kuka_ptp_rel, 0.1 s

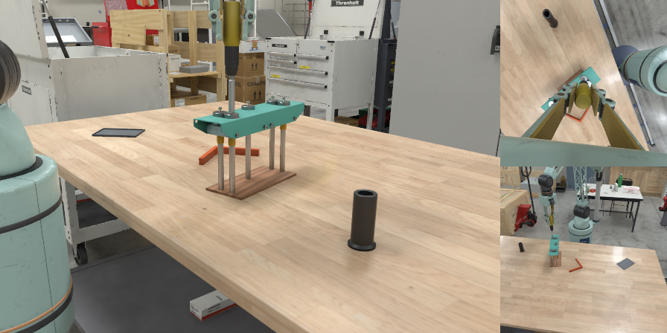R joints 57 2 123 0 56 97, 292 -401 353, 0 1 -100, -43 90 1, 34. Torso joints 6. Base. Camera -618 -777 371, 90 33 -30, 35 -94 0

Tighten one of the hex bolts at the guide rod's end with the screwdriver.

GRIP(0.0)
